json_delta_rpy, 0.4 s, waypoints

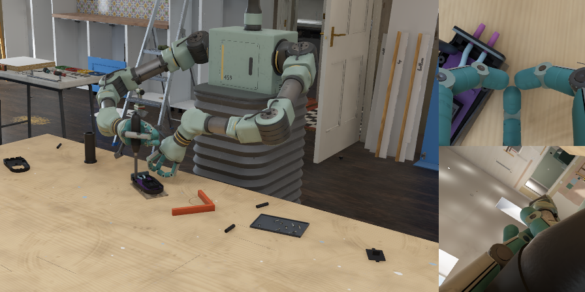R 493 -61 181, 18 98 -1, -98 18 -2, 23, tips 0 24 138, 12 12 155, -16 8 155. L 413 -112 40, 13 -59 -80, -83 -51 24, 8, tips 0 12 133, 10 -6 133, -10 -6 132. Base. Camera 1780 1125 689, -78 -56 -29, -59 81 3

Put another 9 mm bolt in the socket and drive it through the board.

{"right": {"position": {"x": -0.2, "y": -0.3, "z": -7.4}, "rotation": {"roll": 0.2, "pitch": 0.3, "yaw": -0.1}, "grip": 0.20, "thumb": {"thumb_x": 3.0, "thumb_y": 12.1, "thumb_z": -10.0}, "index": {"index_x": 0.1, "index_y": -3.7, "index_z": -0.3}, "middle": {"middle_x": 1.5, "middle_y": -4.4, "middle_z": -0.3}}, "left": {"position": {"x": 0.3, "y": -0.2, "z": 0.1}, "thumb": {"thumb_x": 0.0, "thumb_y": -0.1, "thumb_z": 0.0}, "index": {"index_x": -0.1, "index_y": 0.0, "index_z": 0.0}, "middle": {"middle_x": 0.1, "middle_y": 0.1, "middle_z": 0.0}}, "base": {"forward": 0.0, "left": 0.1, "turn_left": 0.0}}
